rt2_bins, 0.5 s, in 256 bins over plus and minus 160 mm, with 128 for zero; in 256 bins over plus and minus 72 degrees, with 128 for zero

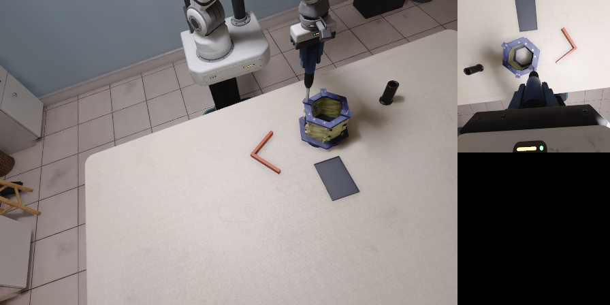R 449 251 324, 4 0 -100, 1 -100 0, 34. Base. Camera 1062 -42 937, -53 -2 -85, 23 96 -17

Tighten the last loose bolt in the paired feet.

0 128 127 127 128 128 128 209 128 128 128
